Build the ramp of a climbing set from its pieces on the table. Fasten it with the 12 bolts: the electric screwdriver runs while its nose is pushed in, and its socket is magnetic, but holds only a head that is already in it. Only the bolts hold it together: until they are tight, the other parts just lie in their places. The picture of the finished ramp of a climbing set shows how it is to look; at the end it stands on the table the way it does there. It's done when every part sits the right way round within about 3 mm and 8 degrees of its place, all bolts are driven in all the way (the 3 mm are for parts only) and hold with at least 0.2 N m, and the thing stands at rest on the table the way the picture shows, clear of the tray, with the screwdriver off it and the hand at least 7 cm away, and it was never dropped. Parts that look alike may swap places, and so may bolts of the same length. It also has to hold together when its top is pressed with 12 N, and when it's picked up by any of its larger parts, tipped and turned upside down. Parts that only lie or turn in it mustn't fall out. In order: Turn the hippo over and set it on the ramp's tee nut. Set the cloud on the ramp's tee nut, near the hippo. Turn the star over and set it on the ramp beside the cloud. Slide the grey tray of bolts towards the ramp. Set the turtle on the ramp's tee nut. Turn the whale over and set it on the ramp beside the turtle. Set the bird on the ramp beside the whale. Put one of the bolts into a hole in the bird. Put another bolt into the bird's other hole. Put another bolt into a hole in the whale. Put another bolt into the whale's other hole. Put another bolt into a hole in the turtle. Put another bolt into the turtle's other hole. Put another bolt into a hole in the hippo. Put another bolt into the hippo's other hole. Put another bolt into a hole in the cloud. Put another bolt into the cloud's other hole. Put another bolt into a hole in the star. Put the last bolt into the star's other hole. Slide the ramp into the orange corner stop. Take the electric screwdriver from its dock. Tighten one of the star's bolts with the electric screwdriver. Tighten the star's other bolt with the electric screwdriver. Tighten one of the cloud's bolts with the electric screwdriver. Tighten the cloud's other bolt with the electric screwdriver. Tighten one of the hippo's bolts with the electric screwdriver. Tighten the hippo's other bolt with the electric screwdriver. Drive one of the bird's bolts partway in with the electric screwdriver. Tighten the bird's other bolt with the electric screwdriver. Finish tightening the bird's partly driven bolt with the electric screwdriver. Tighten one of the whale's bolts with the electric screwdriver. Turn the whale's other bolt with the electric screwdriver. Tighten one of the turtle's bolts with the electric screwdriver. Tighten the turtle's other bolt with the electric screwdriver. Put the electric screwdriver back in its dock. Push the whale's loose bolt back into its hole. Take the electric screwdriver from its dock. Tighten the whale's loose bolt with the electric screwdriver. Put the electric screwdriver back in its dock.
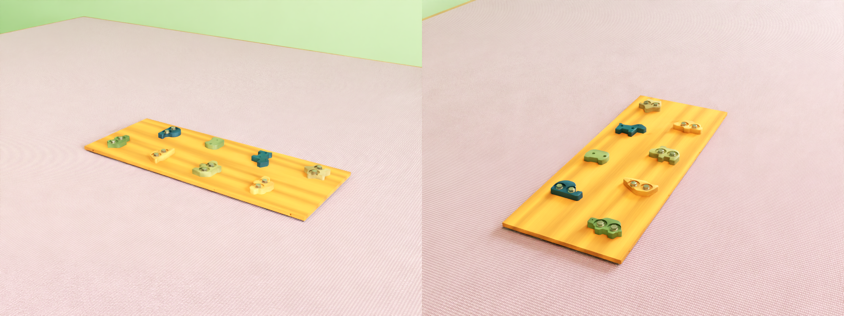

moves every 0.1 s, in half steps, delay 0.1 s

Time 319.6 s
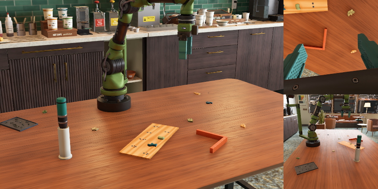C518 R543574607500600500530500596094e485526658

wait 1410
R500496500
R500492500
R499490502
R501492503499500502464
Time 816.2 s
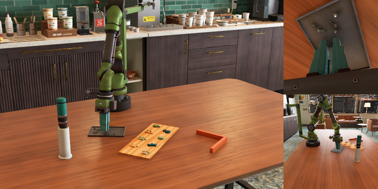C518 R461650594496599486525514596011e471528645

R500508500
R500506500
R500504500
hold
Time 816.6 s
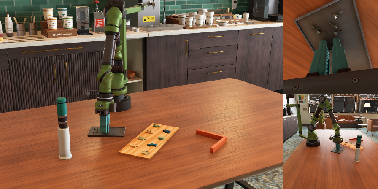C518 R460651594496599486525514596011e471529644

R500502500500500500489
hold
hold
hold
hold
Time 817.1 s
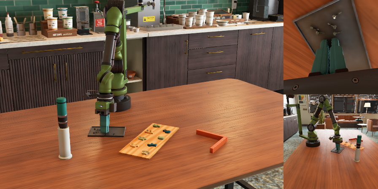C518 R460651595496599487525514596006e471529644

hold
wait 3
Re486500497
hold
hold
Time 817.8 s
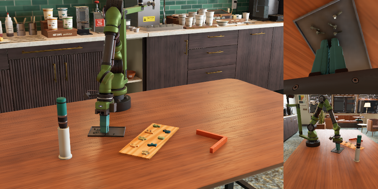C518 R460651595496599487525514596006e469529644

R499500497500500500500
hold
hold
hold
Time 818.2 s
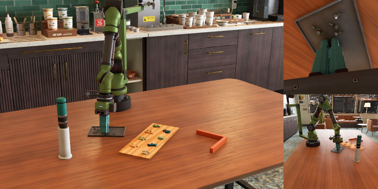C518 R460651594496599487525514596006e469529644

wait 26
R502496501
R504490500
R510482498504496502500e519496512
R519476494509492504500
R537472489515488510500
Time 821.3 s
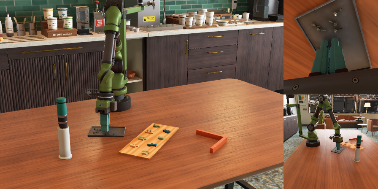C518 R462649594496599489522512597006e473528646

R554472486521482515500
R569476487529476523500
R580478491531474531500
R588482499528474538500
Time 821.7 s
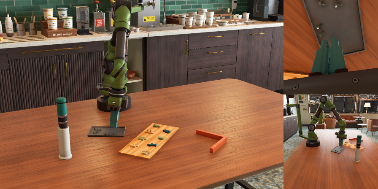C518 R475643591482598505507496600006e485532643

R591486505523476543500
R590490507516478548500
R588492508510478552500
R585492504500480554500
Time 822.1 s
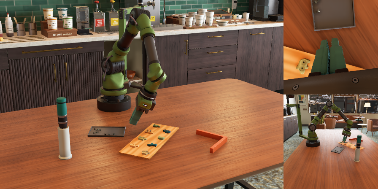C518 R492640592453587514495481598006e500540641

R584494502489480553500
R585498500480480553500
R581502498473482549500
R570508499471484539500
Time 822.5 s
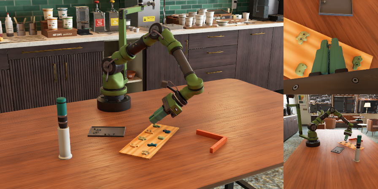C518 R513638592418557497486486598006e526563647

R556512499476486530500
R541514498481488520500
R526514497487492512500
R512512499
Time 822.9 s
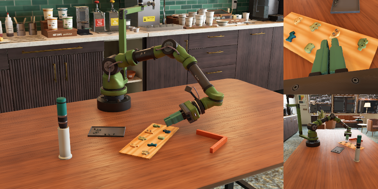C518 R525641592410538480478499598006e534577652

R503510499499500502500
hold
hold
hold
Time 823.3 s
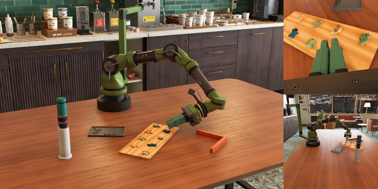C518 R526643592409536479478500597006e534579652

hold
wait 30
R497504501
R496506503
R498508504
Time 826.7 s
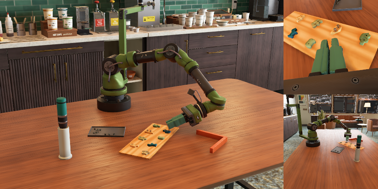C518 R525643592409536479478500597006e534579652

R499508502
R500508500
R500506500
R500504500
